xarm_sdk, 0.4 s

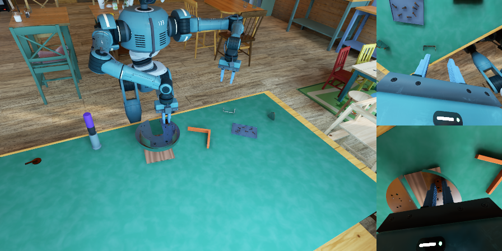R 480 -54 119, 0 0 -100, 15 99 0, 15. L 427 330 253, 0 0 -100, -71 -70 0, 44. Base. Camera 1315 -380 876, -66 36 -66, 44 90 6
right.set_servo_cartesian([479.7, -54.0, 118.8, 179.9, 0.0, 171.5])
right.set_gripper_position(113)
left.set_servo_cartesian([426.7, 330.4, 253.0, 180.0, 0.1, -45.2])
left.set_gripper_position(339)
base.move(0.0, 0.0, 0.0)

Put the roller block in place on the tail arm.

right.set_servo_cartesian([479.7, -54.9, 116.8, 180.4, 0.1, 171.5])
right.set_gripper_position(229)
left.set_servo_cartesian([427.1, 330.4, 253.3, 180.0, 0.1, -45.2])
